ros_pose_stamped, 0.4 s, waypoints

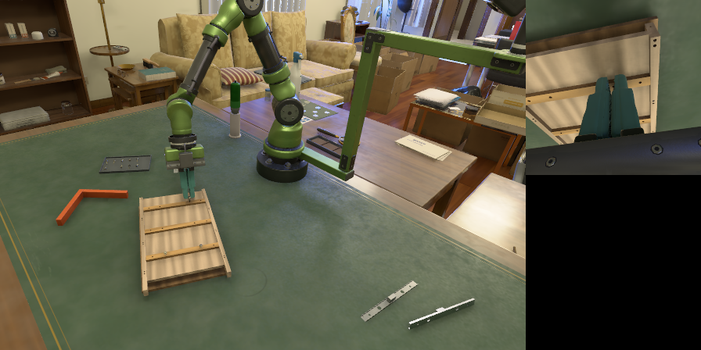R 352 -8 816, 13 27 -95, -90 43 0, 6. Camera 721 629 1331, -60 -60 -53, -73 69 5
pose: {position: {x: 0.3517, y: -0.0082, z: 0.8163}, orientation: {x: -0.529, y: 0.835, z: 0.080, w: 0.129}}
gripper: {position: 0.0060}

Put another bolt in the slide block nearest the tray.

pose: {position: {x: 0.3513, y: -0.0088, z: 0.8142}, orientation: {x: -0.533, y: 0.833, z: 0.081, w: 0.128}}
gripper: {position: 0.0000}
